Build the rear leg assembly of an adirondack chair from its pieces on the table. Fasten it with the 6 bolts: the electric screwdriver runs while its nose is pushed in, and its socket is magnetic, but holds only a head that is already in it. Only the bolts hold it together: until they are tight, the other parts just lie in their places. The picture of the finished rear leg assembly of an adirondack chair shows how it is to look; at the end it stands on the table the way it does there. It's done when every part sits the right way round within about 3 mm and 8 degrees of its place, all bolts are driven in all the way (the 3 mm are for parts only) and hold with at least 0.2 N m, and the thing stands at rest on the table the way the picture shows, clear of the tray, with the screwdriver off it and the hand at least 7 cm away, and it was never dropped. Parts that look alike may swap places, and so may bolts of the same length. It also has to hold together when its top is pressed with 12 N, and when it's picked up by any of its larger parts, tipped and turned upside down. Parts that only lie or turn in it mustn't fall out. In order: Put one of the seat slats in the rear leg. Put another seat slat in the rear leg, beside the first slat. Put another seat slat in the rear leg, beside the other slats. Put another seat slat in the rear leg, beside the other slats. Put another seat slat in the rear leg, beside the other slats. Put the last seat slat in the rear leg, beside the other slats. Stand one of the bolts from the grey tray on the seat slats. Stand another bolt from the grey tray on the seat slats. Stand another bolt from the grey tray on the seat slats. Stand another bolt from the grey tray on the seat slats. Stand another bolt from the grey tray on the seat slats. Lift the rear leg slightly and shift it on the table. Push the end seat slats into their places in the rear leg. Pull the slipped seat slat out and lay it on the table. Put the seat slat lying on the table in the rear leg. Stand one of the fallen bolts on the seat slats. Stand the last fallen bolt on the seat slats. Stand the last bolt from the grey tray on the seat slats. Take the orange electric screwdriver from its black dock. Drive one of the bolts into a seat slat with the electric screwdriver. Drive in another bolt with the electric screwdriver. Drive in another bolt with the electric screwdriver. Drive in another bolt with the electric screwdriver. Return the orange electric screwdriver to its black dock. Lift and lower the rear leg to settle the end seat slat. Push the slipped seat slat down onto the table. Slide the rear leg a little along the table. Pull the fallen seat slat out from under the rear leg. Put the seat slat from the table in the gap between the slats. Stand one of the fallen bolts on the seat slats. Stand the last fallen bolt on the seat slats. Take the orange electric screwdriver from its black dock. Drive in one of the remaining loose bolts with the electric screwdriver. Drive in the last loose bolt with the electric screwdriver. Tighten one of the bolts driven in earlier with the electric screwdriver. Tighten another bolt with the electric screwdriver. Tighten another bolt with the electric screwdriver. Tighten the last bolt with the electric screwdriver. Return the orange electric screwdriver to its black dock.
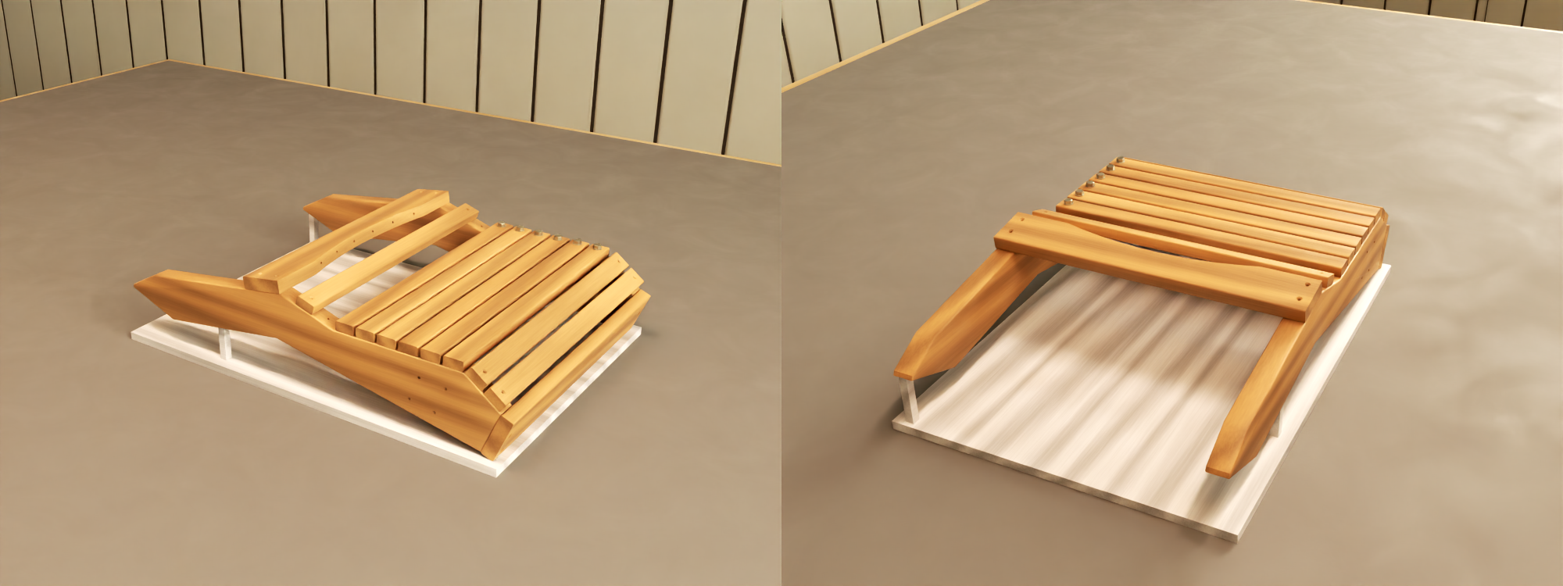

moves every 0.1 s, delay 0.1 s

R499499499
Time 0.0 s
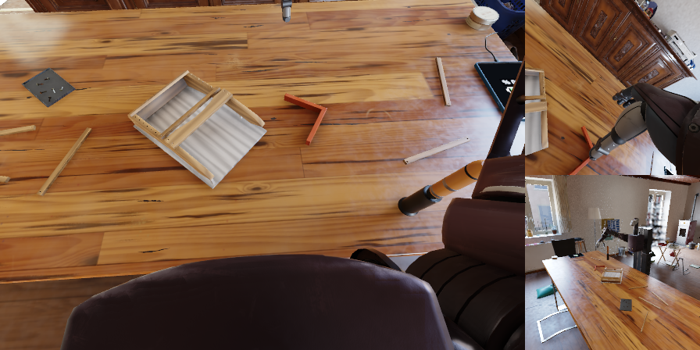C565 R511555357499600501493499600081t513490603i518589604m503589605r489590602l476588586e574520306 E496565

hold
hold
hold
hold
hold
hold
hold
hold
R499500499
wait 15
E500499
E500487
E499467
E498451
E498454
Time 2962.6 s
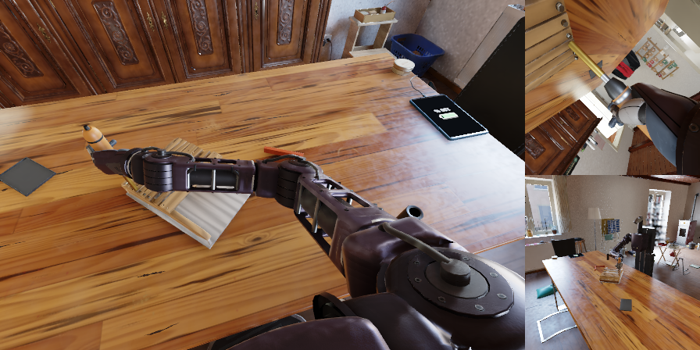C554 R415598344455509589413519454000t516558595i518562605m504535603r490547601l477558592e519594314 E476553

hold
hold
hold
hold
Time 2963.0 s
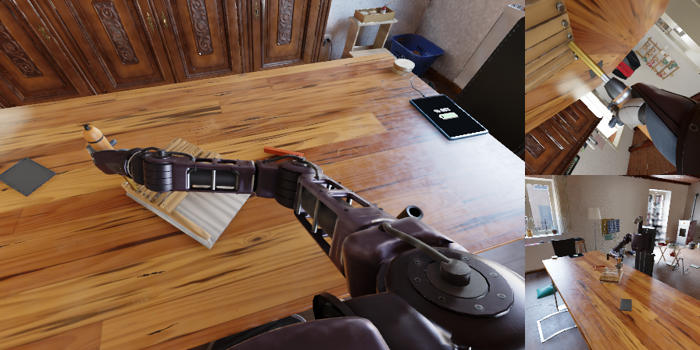C554 R415598344455509589413519454000t516559595i518562605m504535603r490547601l477558592e519594313 E476553

hold
hold
hold
hold
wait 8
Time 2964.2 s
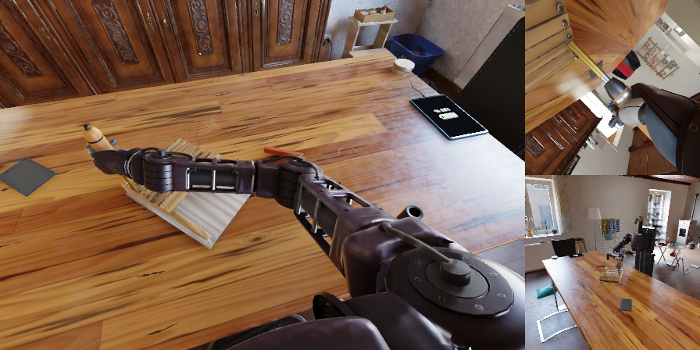C554 R415598344455509589413519454000t516559595i518562605m504535603r490547601l477558592e519594313 E476553

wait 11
Rt505526475
hold
hold
hold
Rt505525476
Rm500493496
hold
hold
Rl501500500
hold
hold
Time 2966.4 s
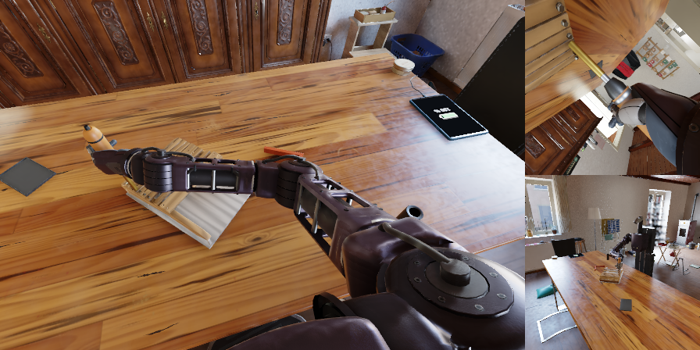C554 R415598344455509589413519454000t516559595i518562605m504535602r490547601l477558592e519594313 E476553

hold
Rl500501500
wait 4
Rm500494497
R500501499
R500499499
R500498499
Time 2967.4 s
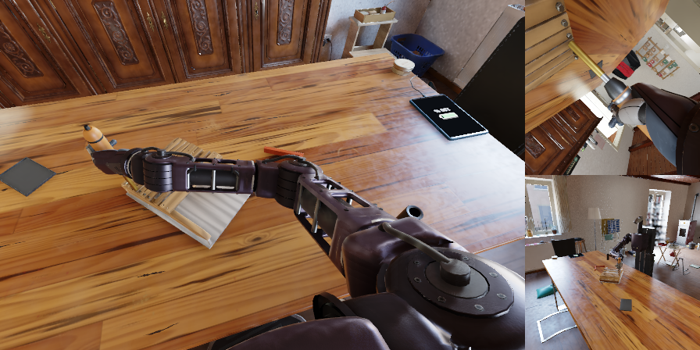C554 R415598344455509589413519454000t516559595i518562605m504535603r490547601l477559592e519594313 E476553

R499497499
R499497499
R500496499
R500495498
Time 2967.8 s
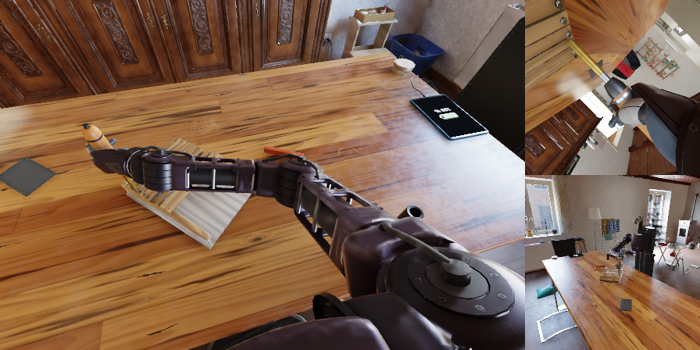C554 R416598344455509589413520454000t516559595i518562605m504535603r490547601l477559592e520594313 E476553

R500495498t504525477
hold
R500498499
hold
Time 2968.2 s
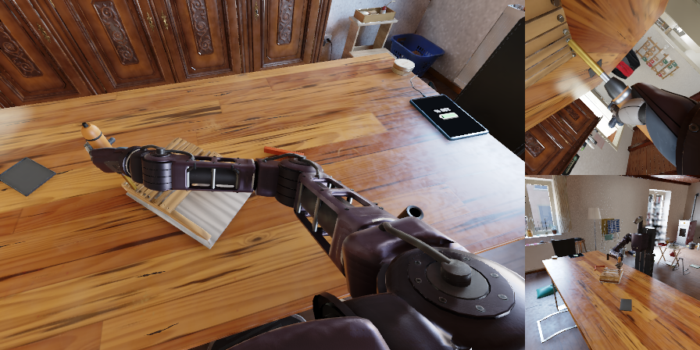C554 R416597344455509589413519454000t516559595i518562605m504535603r490547601l477559592e519593314 E476553

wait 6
Rm500493496
hold
hold
hold
hold
R500496498
R500494498
R500494499
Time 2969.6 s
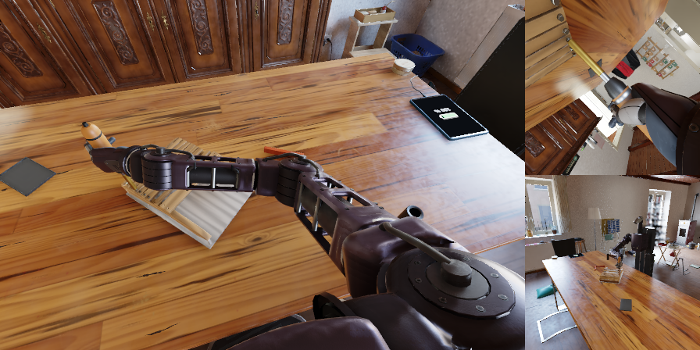C554 R416596344455509589413519454000t516559595i518562605m504535602r490547601l477559592e520593314 E476553

hold
hold
R500499498
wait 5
Rm500494497
R499498499
R498497499500499499500
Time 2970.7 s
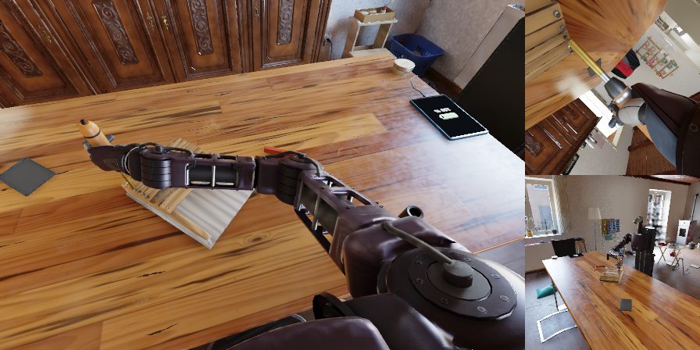C554 R416595344455509589413519454000t516559595i518562605m504535602r490547601l477559592e520592314 E476553

R496496499
R496496500500498500500
R494496502500498500500
R494499504
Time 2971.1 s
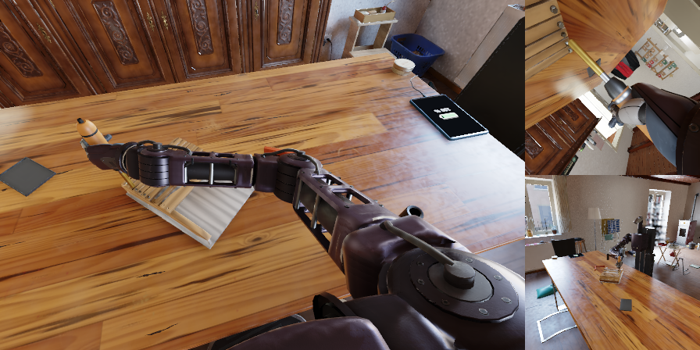C554 R415594344454509588414520453000t516559595i518562605m504535603r490547601l477559592e519591315 E476553

R493501503
R495501502
R497499500
hold
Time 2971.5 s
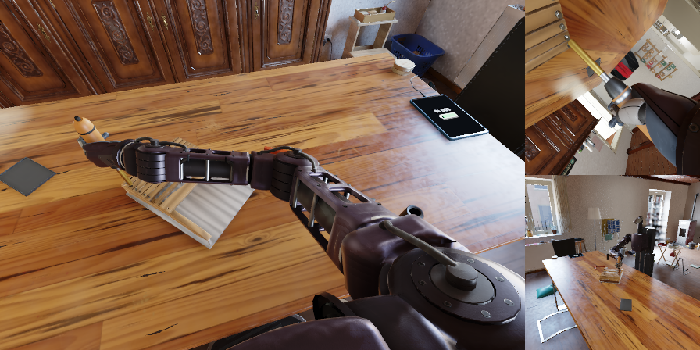C554 R412594346453509588414520452000t516559595i518562605m504535603r490547601l477559592e517590315 E476553

hold
hold
hold
hold
hold
hold
hold
hold
hold
hold
hold
hold
hold
hold
hold
hold
hold
hold
hold
hold
hold
hold
hold
hold
hold
hold
hold
hold
hold
hold
hold
hold
hold
hold
hold
hold
hold
Rm500493496
hold
hold
hold
hold
hold
hold
hold
hold
hold
hold
hold
hold
hold
hold
hold
hold
Rm500494497
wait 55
R500498499
R502497501
R506494503500500500500
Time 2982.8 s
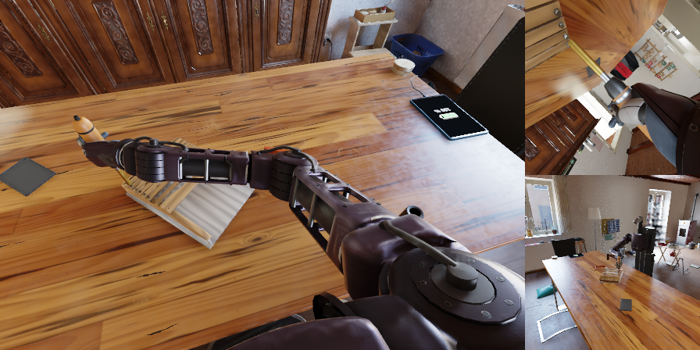C554 R412594346453509588414520452000t516559595i518562605m504535603r490547601l477559592e517590315 E476553

R510493506m500493496
R515493510
R518495514
R521497518
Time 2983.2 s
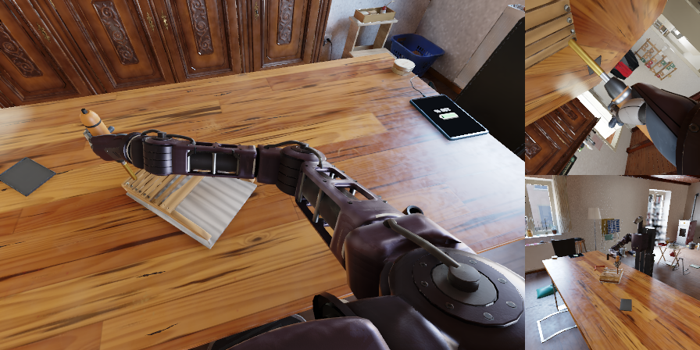C554 R416592349453509588414520452000t516559595i518562605m504535602r490547601l477559592e520588317 E476553

R523498522t504525477
R523498523
R523499524m500494497
R523500524
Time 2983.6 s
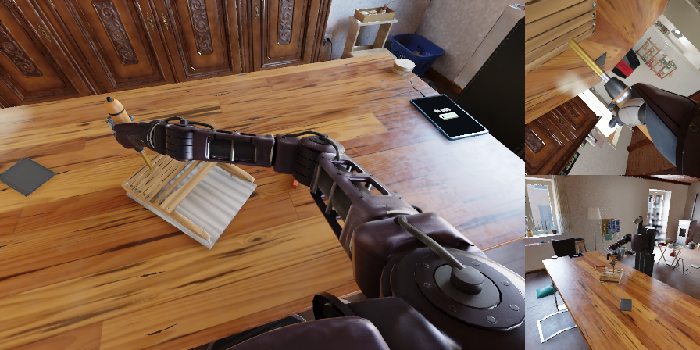C554 R425592358453508588414520452000t516559595i518562605m504535602r490547601l477559592e528585320 E476553

R524500525
R524499525
R523499524
R522498523
